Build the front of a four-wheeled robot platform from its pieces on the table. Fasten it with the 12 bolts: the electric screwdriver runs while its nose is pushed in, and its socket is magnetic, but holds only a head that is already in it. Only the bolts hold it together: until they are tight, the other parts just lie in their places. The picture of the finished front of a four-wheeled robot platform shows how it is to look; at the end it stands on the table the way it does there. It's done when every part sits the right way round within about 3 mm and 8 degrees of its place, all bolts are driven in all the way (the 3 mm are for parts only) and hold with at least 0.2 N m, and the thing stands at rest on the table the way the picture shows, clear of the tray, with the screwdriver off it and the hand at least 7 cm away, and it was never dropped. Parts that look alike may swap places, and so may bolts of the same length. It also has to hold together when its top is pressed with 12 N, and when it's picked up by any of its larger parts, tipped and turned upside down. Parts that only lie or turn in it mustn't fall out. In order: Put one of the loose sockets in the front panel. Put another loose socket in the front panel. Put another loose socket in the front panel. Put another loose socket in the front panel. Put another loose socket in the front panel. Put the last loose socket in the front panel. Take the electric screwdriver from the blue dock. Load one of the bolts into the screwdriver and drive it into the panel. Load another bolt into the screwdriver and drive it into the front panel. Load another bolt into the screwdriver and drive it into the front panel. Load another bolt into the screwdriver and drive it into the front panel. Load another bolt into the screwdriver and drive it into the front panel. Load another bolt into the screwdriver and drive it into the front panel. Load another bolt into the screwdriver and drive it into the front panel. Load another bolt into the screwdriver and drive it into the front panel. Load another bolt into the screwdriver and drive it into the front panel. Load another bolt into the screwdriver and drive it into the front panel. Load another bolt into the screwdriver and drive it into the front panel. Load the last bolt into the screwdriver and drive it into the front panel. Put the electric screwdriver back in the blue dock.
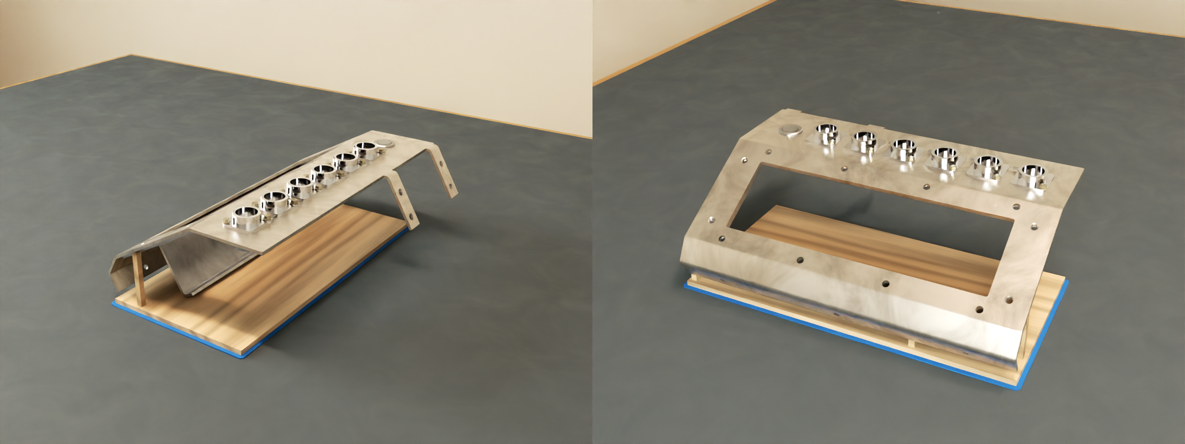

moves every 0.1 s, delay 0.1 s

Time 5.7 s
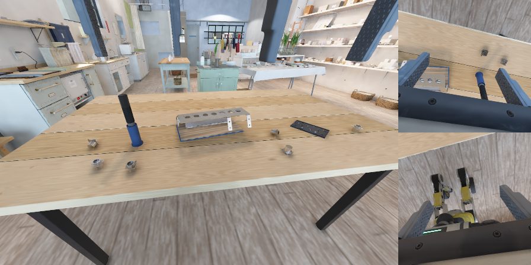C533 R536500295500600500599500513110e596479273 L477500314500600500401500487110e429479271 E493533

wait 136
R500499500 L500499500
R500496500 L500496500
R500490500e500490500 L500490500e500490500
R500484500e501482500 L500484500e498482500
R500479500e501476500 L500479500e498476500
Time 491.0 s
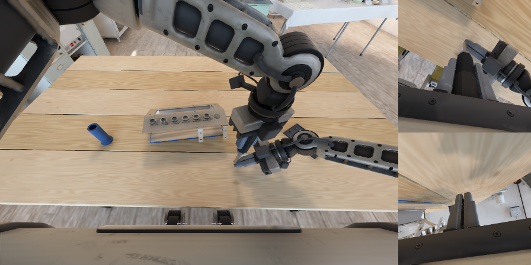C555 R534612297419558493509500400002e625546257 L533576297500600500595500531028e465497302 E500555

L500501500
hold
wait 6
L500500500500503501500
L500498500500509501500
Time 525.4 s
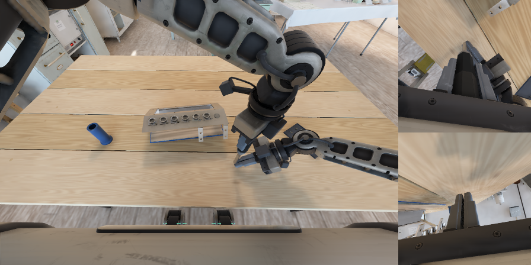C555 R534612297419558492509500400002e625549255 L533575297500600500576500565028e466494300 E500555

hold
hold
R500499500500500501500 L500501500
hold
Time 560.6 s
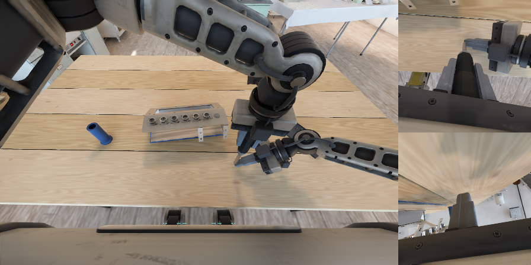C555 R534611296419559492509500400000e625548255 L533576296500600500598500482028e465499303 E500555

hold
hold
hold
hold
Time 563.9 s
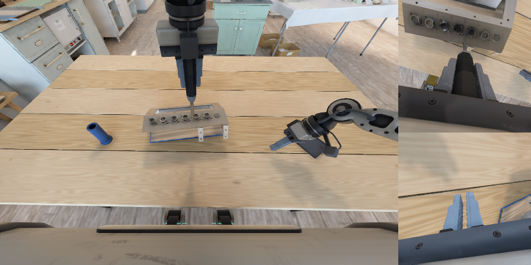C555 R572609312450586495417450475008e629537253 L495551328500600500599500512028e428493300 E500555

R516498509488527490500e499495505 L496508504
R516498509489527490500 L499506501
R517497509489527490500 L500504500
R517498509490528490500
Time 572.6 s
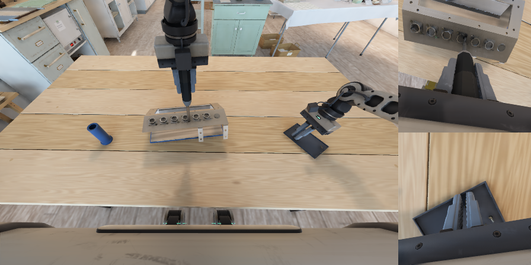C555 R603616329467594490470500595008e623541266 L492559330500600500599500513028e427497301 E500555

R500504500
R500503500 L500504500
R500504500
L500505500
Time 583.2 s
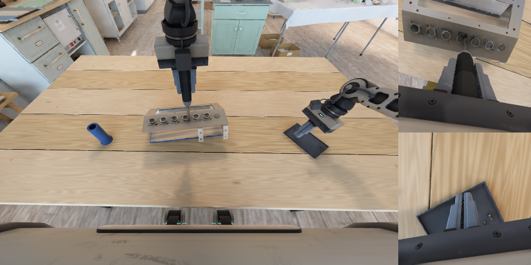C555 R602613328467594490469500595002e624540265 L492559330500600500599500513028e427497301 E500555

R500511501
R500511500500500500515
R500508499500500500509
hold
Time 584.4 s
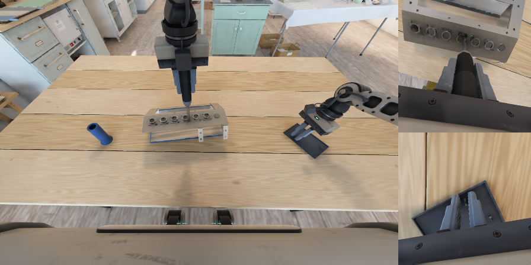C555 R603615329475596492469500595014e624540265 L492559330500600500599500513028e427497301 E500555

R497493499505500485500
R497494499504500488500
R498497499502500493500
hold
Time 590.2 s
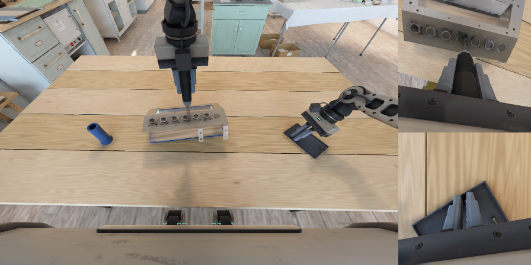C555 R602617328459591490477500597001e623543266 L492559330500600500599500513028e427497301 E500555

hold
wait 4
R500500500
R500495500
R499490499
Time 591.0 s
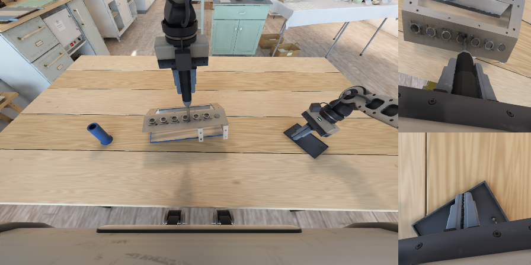C555 R602617328459591491477499597002e623543266 L492559330500600500599500513028e427497301 E500555

R499487500
R500489500
R501494500499500500500
hold
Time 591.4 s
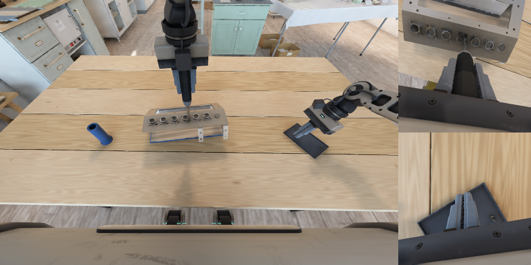C555 R602612328459591491477500597002e624541265 L492559330500600500599500513028e427497301 E500555

hold
hold
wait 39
R499499500
R498492499501499500500
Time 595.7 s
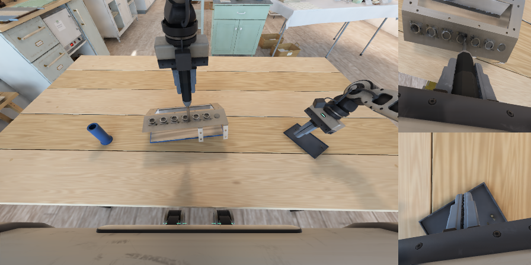C555 R602612328459591490477500597002e624541265 L492559330500600500599500513028e427497301 E500555

R496485498502497501500
R489487495505489503500
R481495491509481506500
R477500488512476508500
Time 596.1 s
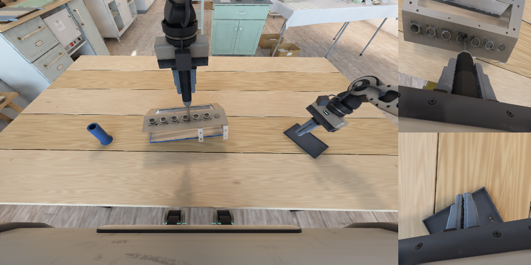C555 R600608327458590490470496595002e625539263 L492559330500600500599500513028e427497301 E500555

R477501487514473509500 L500500500
R477502487515473508500 L500494500
R477502488515473508500 L500488500500499500500
R479501489516473509500 L504484497
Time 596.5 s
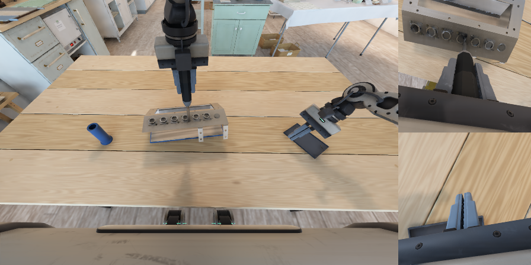C555 R588608321451586490435471570002e627539258 L492558330500600500599500513028e427496301 E500555

R480502489517474509500 L510486492
R481502489517474508500 L518491485
R482501490518474508500 L525496478500499500500e518491499
R482500491519475509500e502498496 L533498473
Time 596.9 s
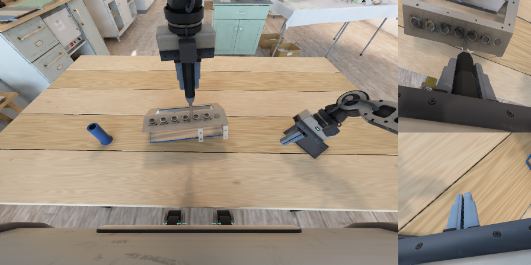C555 R581609317444583490421451536002e627540256 L496553327500600500599500514028e429494301 E500555

R483501491519475509500 L538498470500498500500
R483501492519476508500 L540497468
R482502490519476508500 L539498467500498500500
R482502491520476508500 L539498467
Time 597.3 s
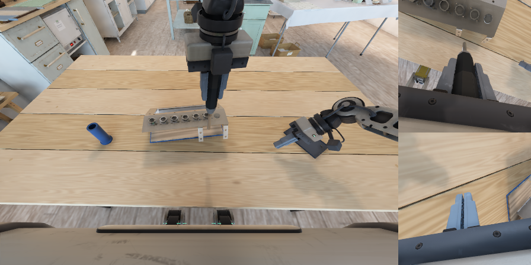C555 R573609313438578491423437491002e628539254 L512552315500600500599500516028e441489301 E500555

R483502491521477508500 L538499468500498499500
R482502491522477508500 L532503473
R481501490522478508500 L525506478499499500500
R481501490522478508500 L517509485499499500500
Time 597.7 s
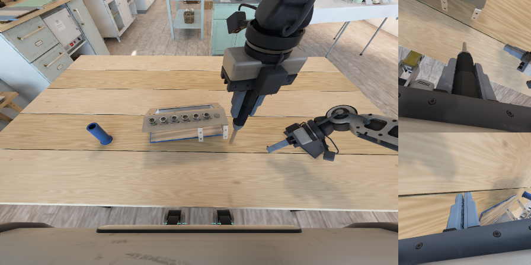C555 R566610309432573492441439447002e628540253 L527553302500600501598500519028e456487299 E500555

R481501490523478508500 L510511491
R480501489523479508500 L505512496
R480501489523479508500 L503512498
R479502489524480508500 L502513499
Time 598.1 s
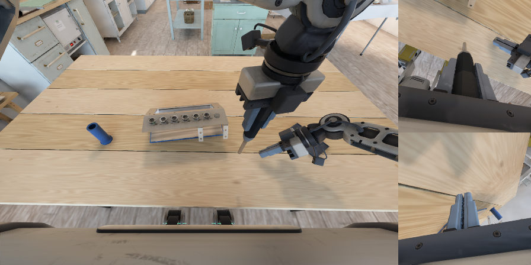C555 R557610305426567492470457415002e628542251 L533557297500600500598500520028e462489299 E500555

R477502489524481508500 L501513499500499500500
R477502489522483507500 L501513499
R476501490520485506500 L500512500
R475501492513490504500 L500512501
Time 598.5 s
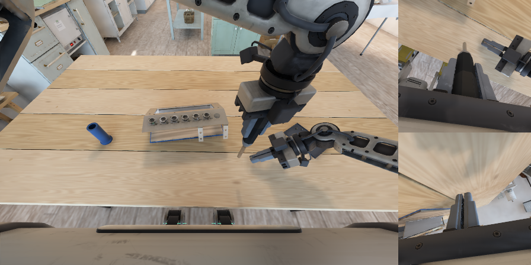C555 R548611300421561493500488401002e627545250 L533563296500600500598500520028e463492300 E500555

R473501494 L500512501
R475500496501499500500 L499511500
R479500498 L499510500
R488500499 L500510500
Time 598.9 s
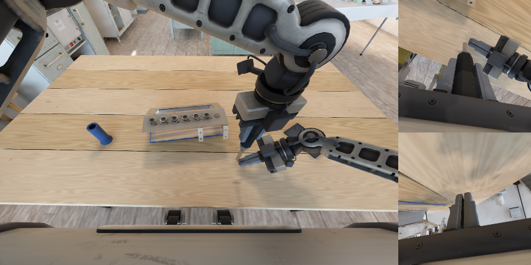C555 R537611297420559492509500400002e625550252 L533569297500600500598500520028e464494301 E500555

L500509499
R500500500 L500505499
hold
R500499500
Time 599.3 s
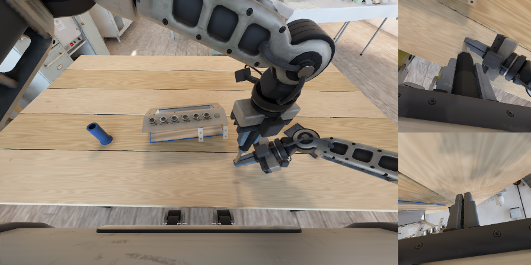C555 R534611297420559492509500400002e624551253 L533573297500600500598500520028e465496301 E500555

hold
hold
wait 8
L500500500
L499502501
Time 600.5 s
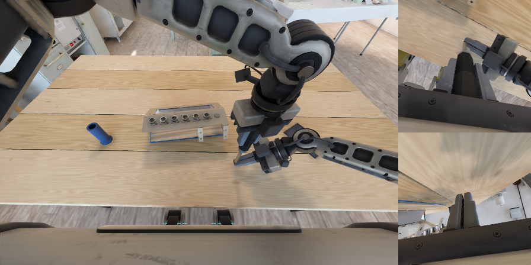C555 R534611297420559492509500400002e624551253 L533573297500600500598500520028e465496301 E500555

L498504501
L499504501
L500503501
L500502500
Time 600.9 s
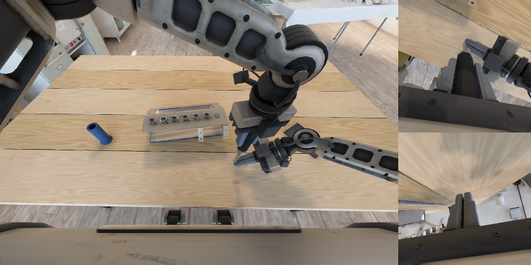C555 R534611297420559492509500400002e624551253 L533574297500600500598500520028e465496302 E500555

L500501500
L499501499
hold
L500501499
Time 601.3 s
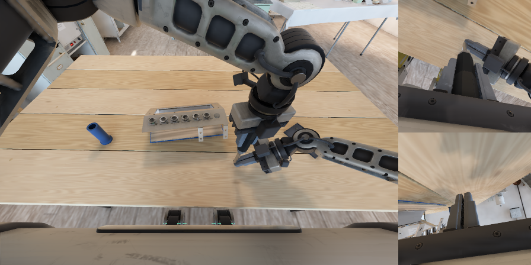C555 R534611297420559492509500400002e624551253 L533575297500600500598500520028e465497302 E500555

L501501500
hold
L500501500
L499501500
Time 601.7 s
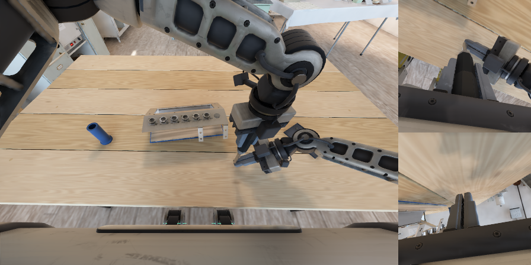C555 R534612297420559492509500400002e624551253 L533575297500600500598500520028e465497302 E500555

hold
hold
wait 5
L500501500501502500500
L500501500501508500500
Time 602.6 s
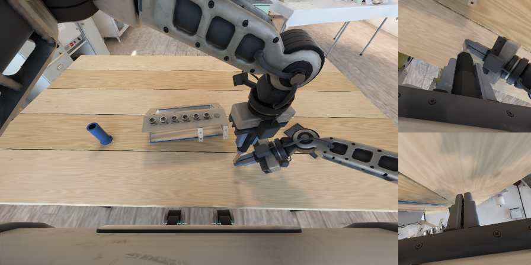C555 R534612297420559492509500400002e624551253 L533575297500600500598500520028e465497302 E500555

L500500500500513500500
L500500500500515500500
L500500500500516500500
L501500500500516500500
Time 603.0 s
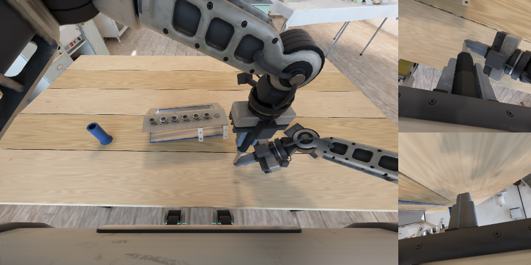C555 R534611297420559492509500400000e624551253 L533575297500600500600500505028e464498302 E500555

L501500500500515500500
L501500500500515500500
L500499500500515499500
L500499500500515499500
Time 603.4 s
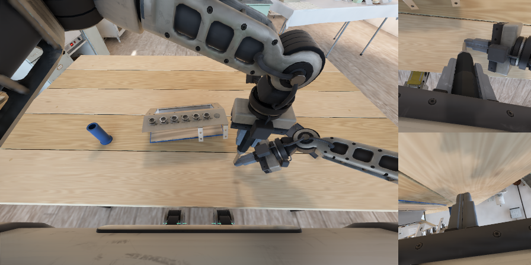C555 R534611297420559492509500400000e624551253 L533575297499600500598501482028e464499303 E500555

L500499500500515500500
L500500500500515500500
L500500500500514500500
R500501500 L500499500500514499500
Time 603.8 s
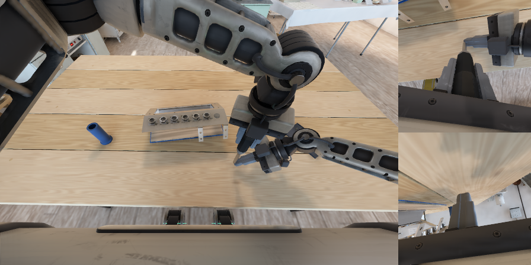C555 R534611297420559492509500400000e624551253 L533575297500600500592500460028e464501303 E500555

L500499500500512499500
R500500500 L500499500500500500500
hold
hold
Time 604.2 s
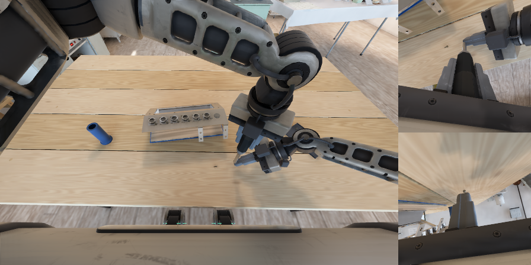C555 R534611297420559492509500400000e624551253 L533575297500600500587500450028e463501304 E500555

hold
hold
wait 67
L500498500
L500495500
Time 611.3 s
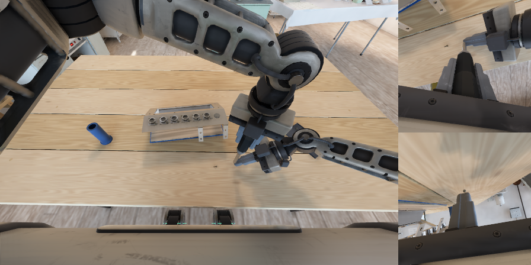C555 R534611297420559492509500400000e624551253 L533575297500600500587500451028e463501304 E500555

R502500500500500500514 L500491500
R508499500 L500490500
R514499501 L500491499
R519498501 L500494499
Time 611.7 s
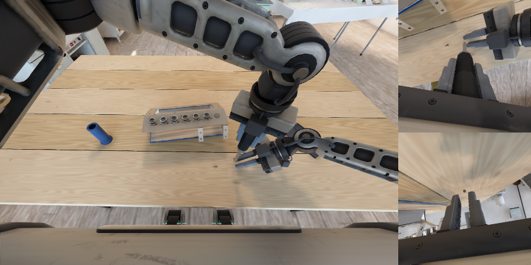C555 R535611297420559492509500400014e625550253 L533573297500600500587500451028e463500303 E500555

R521498502
R518498502
R512499502
R506499501
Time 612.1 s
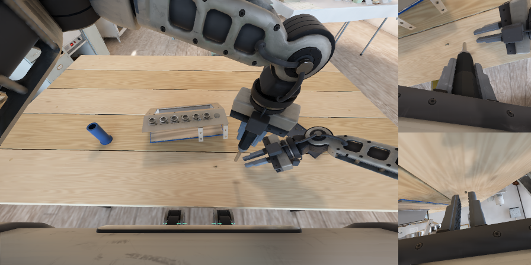C555 R543610298420559492509500400014e627547250 L533571297500600500587500451028e463499303 E500555

hold
hold
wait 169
L500498500
L500490500500499500500
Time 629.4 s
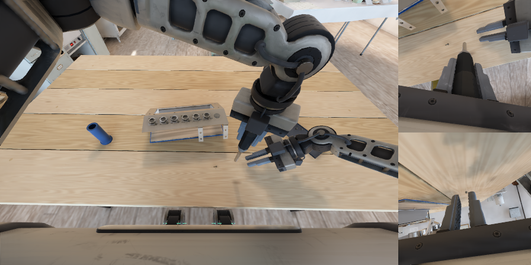C555 R545610298420559492509500400014e627546250 L533571297500600500587500451028e463499303 E500555

L500480501500497500500
L499469500500495500500
L498462501500493500500
L491459507500489500500
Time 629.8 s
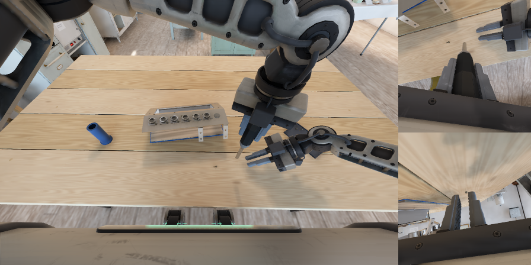C555 R545610298420559492509500400014e627546250 L533564297500600500589500454028e462496302 E500555

R500500500500500500495 L482463516500485500500
R498500500497502499500 L471476525500485500500
R495500500493505497500 L463489531500485500500
R492499500489509495500 L458498534500485500500
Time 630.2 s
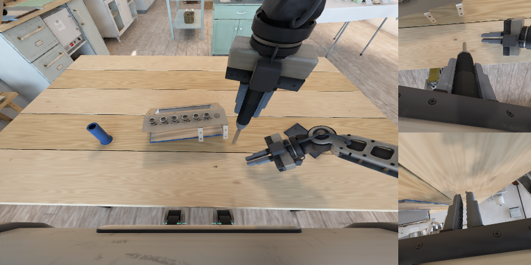C555 R544610298420559492508498400008e627546250 L525549303500600500596500472028e453489301 E500555

R490499499486512493500 L457501534500486500500
R489500499482516491500 L458501533500486501500
R489500499479519490500 L459500533500487501500
R489499499479521489500 L460498533500488500500
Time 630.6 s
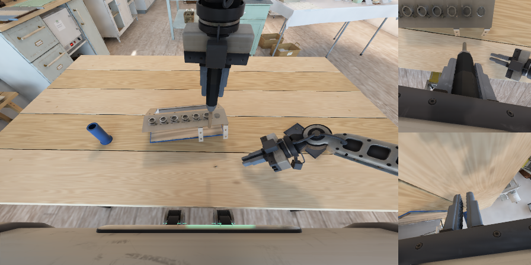C555 R540610298425566493490478403008e626546252 L507549318500600500600500493028e437491301 E500555

R489499499479522489500 L462498531500489500500
R490499499480523490500 L467498527500492500500
R491500499480523490500 L474499522500494500500
R490500499481524490500 L482499515501496500500
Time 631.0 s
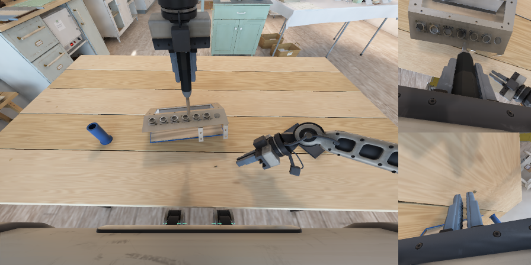C555 R536610297434575494456455422008e625547256 L491549331501600500600499509028e426493299 E500555

R490500499482524490500 L488500510
R491499499483525490500 L494500505500499501500
R491499500483526490500
R491500499484526490500 L501499499500500500500
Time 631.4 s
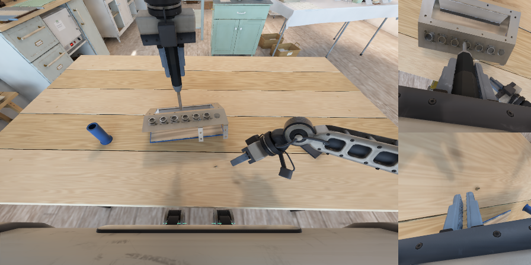C555 R532610297444583495427448456008e622550261 L485549336500600500599500513028e423494299 E500555

R491500499485527490500
R491500499486527490500
R492499500487527490500
R492499501488528490500e486508517
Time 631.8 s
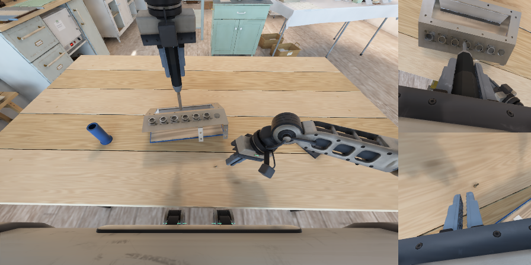C555 R528610297455589496411455500008e617554267 L486549336500600500599500513028e423494299 E500555

R491499501489529490500 L500499500
R490499499490529490500
R490499499491529491500
R491499499492529491500
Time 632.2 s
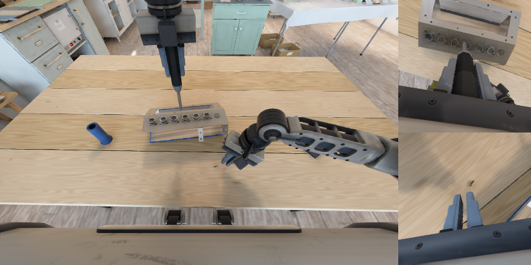C555 R524609297467594497415471543008e610558274 L486549336500600500599500513028e423494299 E500555

R491499499492529491500
R490499499493530491500
R490499499494530491500
R489498499496530491500
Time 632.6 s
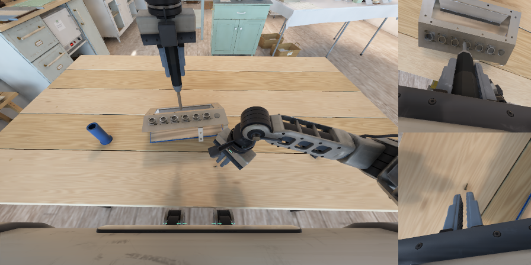C555 R519609296480598498443490582008e599565281 L486549336500600500599500513028e423494299 E500555

R488498499497530491500
R489500499497528492500e474508511
R491503499498524493500
R494510500499514496500
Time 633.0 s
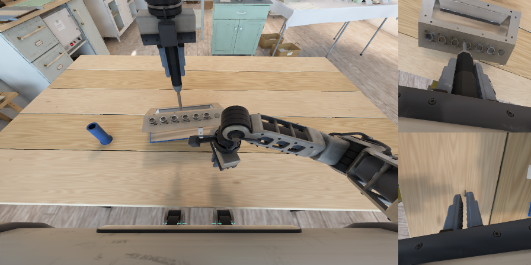C555 R515608296492600499481499598008e588569286 L486549336500600500599500513028e423494299 E500555

R496515499
R498511500
hold
hold
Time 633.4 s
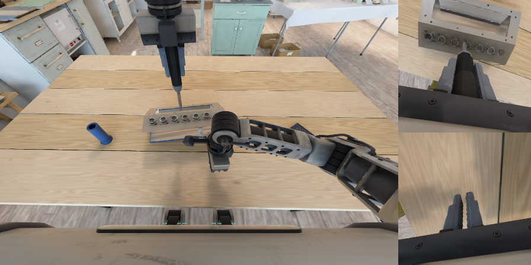C555 R513613296494600499489500599008e586571285 L486549336500600500599500513028e423494299 E500555

hold
hold
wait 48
R501502499500500503500
R502504499500500506500
